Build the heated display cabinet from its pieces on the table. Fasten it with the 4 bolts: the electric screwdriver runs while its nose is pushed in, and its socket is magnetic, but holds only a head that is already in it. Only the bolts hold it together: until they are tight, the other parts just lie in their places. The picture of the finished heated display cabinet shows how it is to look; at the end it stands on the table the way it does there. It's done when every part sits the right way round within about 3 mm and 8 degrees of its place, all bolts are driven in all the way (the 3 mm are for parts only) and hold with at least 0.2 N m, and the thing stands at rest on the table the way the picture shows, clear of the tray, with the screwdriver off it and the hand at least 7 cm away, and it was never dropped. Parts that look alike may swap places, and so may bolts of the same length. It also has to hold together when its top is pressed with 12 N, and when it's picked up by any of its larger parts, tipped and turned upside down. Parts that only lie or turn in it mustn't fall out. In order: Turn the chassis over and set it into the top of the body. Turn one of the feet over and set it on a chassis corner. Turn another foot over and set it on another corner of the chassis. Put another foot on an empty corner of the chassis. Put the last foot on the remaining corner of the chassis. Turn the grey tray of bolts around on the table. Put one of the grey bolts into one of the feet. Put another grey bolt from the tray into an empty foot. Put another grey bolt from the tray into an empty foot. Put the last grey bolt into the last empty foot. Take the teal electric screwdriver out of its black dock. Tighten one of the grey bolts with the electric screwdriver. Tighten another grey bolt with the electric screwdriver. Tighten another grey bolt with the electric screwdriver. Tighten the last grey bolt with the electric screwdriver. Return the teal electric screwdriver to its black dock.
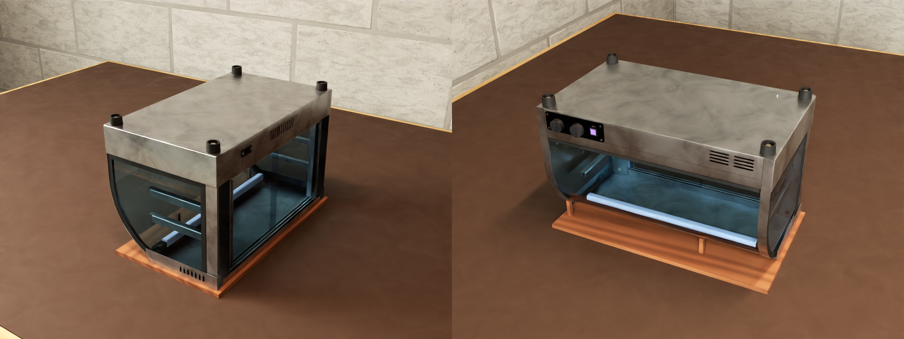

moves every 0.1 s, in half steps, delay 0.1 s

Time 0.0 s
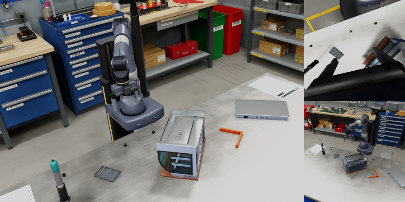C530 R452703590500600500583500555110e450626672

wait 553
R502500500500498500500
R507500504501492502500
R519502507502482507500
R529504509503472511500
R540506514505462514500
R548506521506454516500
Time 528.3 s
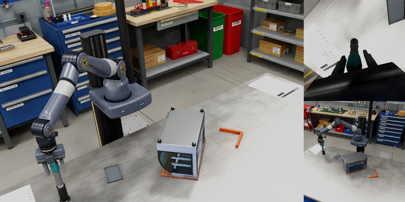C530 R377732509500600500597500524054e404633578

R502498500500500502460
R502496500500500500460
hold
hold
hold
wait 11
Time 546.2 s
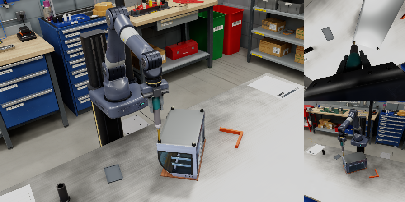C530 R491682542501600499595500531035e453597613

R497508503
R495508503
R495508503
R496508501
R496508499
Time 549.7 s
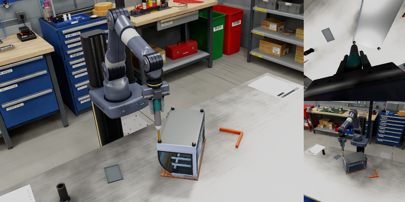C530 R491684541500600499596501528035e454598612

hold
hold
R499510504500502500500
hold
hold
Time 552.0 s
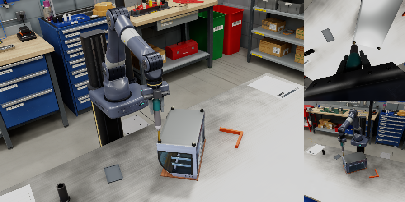C530 R491684541500600499597500526035e454598613

hold
hold
hold
hold
hold
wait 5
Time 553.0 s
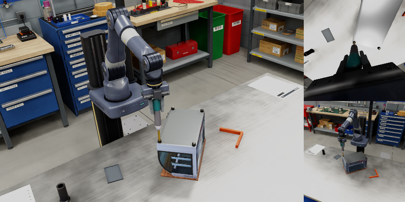C530 R491684541500600499597500526035e454598613

hold
hold
hold
hold
hold
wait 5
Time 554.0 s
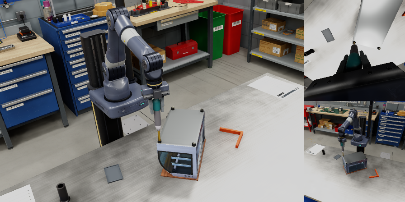C530 R491684541500600499597500526035e454598613

hold
hold
hold
hold
hold
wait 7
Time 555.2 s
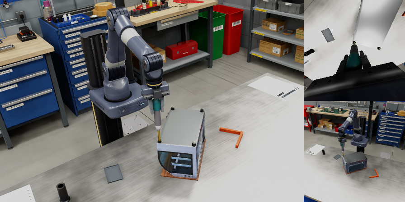C530 R491684541500600499597500526035e454598613

hold
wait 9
R500506502
R500496502
R500484502
R500472502
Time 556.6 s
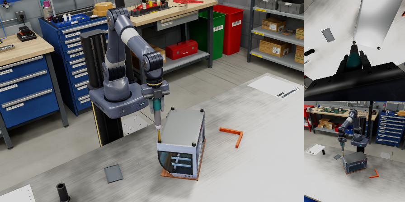C530 R491683541499600499597501526035e454598613

R504464501502504499500
R514470495500510498500
R530486487500516500500
R546492481500524500500
R560494474500532500500
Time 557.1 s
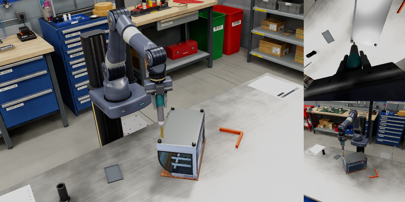C530 R496678539500600500599500517035e455599612

R572492467500540500500
R582492463500544500500
R583490466500542498500
R574490469499540498500
R562494475498534500500
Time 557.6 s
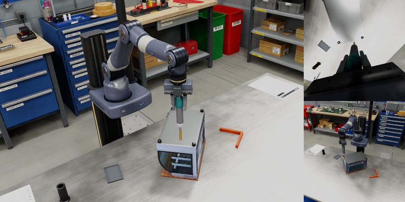C530 R517676530500600501598500479035e468611600

R546498483500524500500
R531502493500516498500
R518504503
R509510513498504500500
R503510513
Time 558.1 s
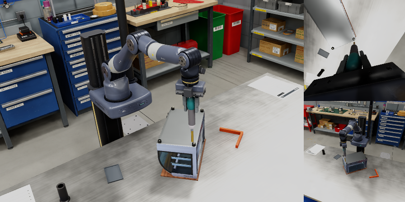C530 R527677527500600501593500463035e476621594

R500504508500500500500
hold
R498496501
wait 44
R499498504
R502498507
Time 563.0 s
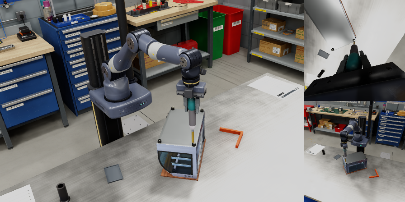C530 R528679528500600500593500462035e476620596

R505498512
R505500512
R502500509
R499500506
hold
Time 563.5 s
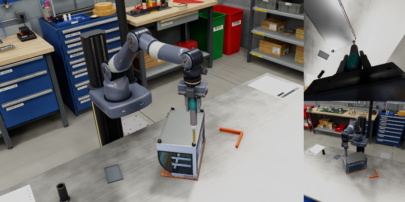C530 R529679530500600500593500462035e477620597

R498496501
hold
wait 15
R498498501
R498504501
R500510502
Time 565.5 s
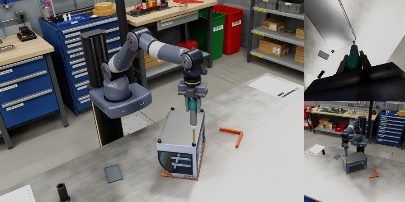C530 R529680531500600500593500462035e477619597

R500512502
R498510501
R497510503
R498510501
hold
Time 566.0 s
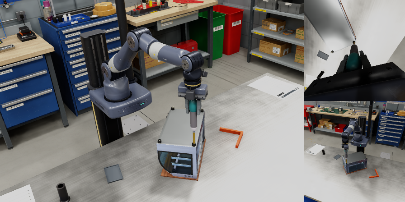C530 R529682531500600500593500462035e477619597

R500508502
R500510502
R502510500500502498500
hold
R501508502
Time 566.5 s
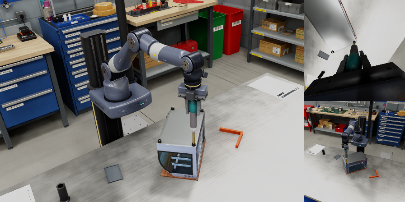C530 R529683531499600500592501461035e477620596

R501510504
R499510504
hold
R498510500
hold
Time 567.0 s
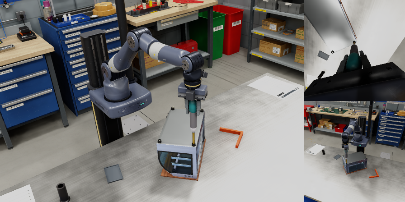C530 R529683531499600500592501461035e477619597

R498510500
R498512501
R496512501500502498500
R494510500
R494510500
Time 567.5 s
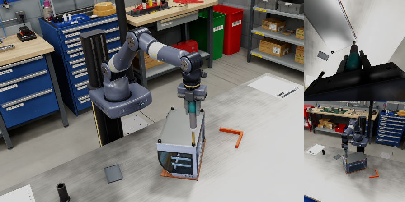C530 R528683531500600500592500461035e476619597

R493512502
hold
hold
hold
R498512500
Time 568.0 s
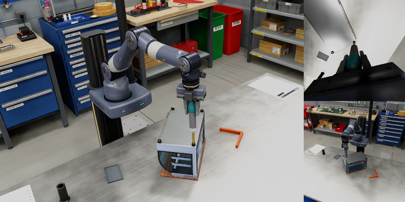C530 R528683531501600500592499461035e476618597

R500512500
R502512500
R501512502
R501510502500502500500
R500510502
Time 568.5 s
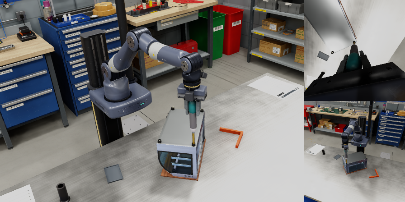C530 R529684531500600500592500460035e476619597

hold
R498512500
hold
hold
hold
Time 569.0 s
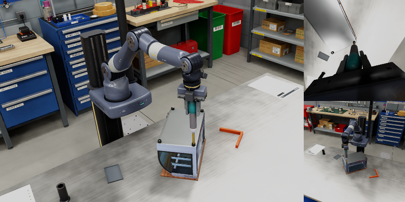C530 R529684531500600500592500460035e476619597

R500510502
R500512502
R500512502500502498500
hold
R500510500
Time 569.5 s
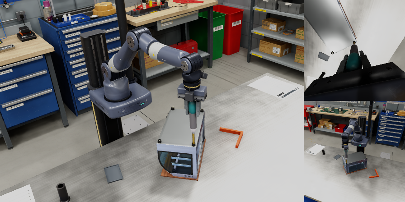C530 R529684531500600500591500459035e476619597

hold
R500512502
hold
hold
hold
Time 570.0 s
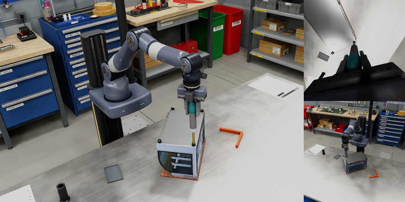C530 R528684531500600500592500460035e476619597

hold
hold
R500512500502502499500
hold
hold
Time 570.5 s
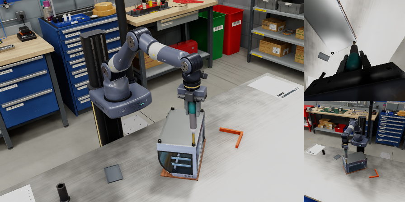C530 R529684531500600500591500459035e476619597

hold
hold
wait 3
R500510502500502500500
hold
R500512502
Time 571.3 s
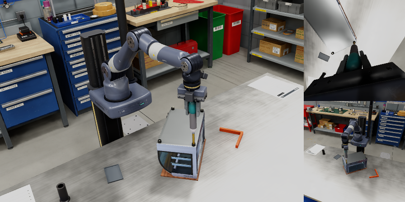C530 R529684531500600500591500458035e477619597

hold
hold
hold
hold
hold
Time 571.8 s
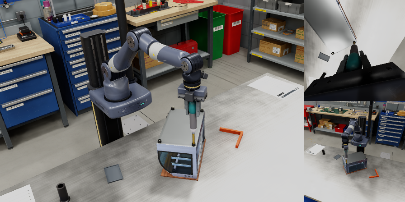C530 R529684531500600500591500458035e477619597

hold
hold
hold
hold
hold
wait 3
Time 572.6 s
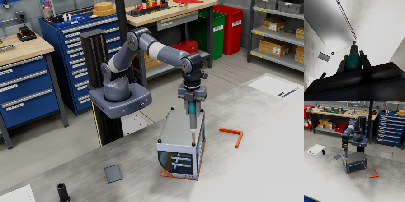C530 R529684531500600500591500458035e477619597

hold
hold
hold
hold
hold
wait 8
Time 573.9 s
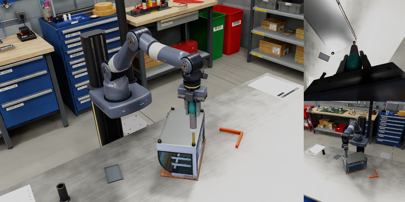C530 R529684531500600500591500458035e477619597

hold
hold
hold
hold
hold
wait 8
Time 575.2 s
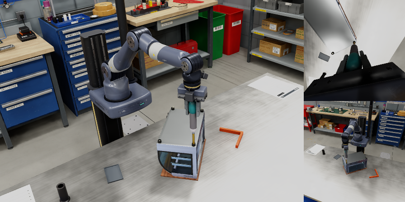C530 R529684531500600500591500458035e477619597

hold
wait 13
R500510502
R498500501
R498490501
R500478502
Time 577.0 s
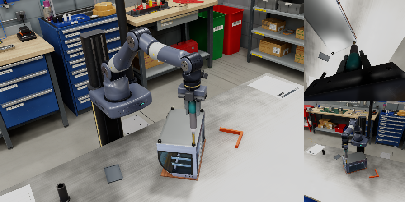C530 R529683531500600500591500458035e477619597

R500468506500498498500
R503466519500496498500
R506478534500492500500
R513490553500488500500
R518492568500484500500
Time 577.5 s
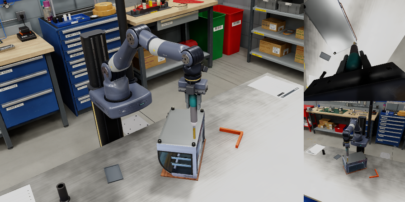C530 R530678536500600500592500462035e476616600

R522492584500480500500
R524494593500478500500
R525494597500478500500
R523494597502478499500
R523494597502478499500
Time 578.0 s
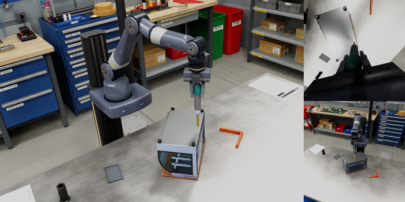C530 R538677559500600500598500480035e475606613

R523492597500478500500
R525492597500478500500
R523492595500478500500
R519492585500480500500
R517494572502482500500
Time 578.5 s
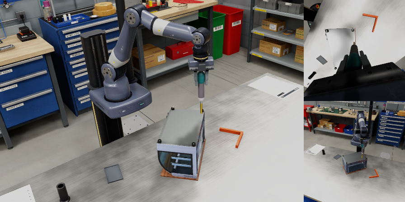C530 R545676585500600500600500501035e474600627

R511498554502488500500
R507502539500492498500
R501506527
R497510518
R496506509
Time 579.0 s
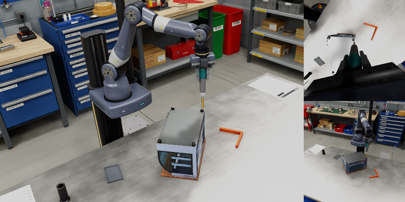C530 R548678597500600500600499509035e474598632

hold
hold
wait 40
R497498505
R493500511
R493500513
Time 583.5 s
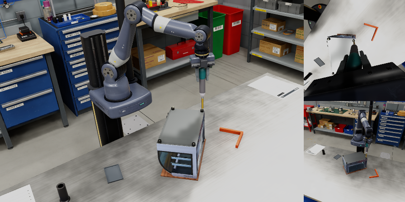C530 R548679598500600500600500509035e473597633

R494498509
R495498505
hold
hold
hold
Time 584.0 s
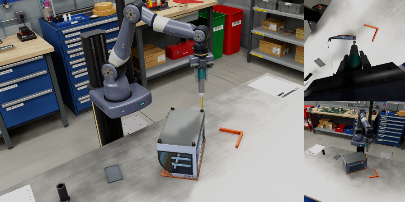C530 R547679600500600500600500509035e473597634

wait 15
R498500500
R498506501
R498510501
R498510501
R498512500
hold
